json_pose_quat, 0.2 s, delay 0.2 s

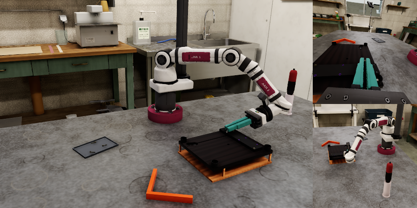R 369 102 79, -8 -97 -25, -100 8 0, 6. Camera 1182 -538 537, -87 36 -34, 38 92 0
{"arm": {"position": [0.369, 0.102, 0.079], "rotation": [0.450, 0.537, -0.580, 0.417], "gripper": 0.006}}

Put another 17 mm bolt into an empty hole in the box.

{"arm": {"position": [0.369, 0.102, 0.075], "gripper": 0.000}}
